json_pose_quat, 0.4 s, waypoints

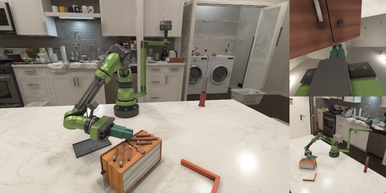R 328 -303 129, 88 46 -15, -47 88 -4, 6. Camera 634 -599 417, -59 74 -33, 78 62 0
{"arm": {"position": [0.328, -0.303, 0.129], "rotation": [0.636, -0.196, 0.732, 0.141], "gripper": 0.006}}

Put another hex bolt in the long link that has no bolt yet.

{"arm": {"position": [0.326, -0.303, 0.130], "gripper": 0.000}}
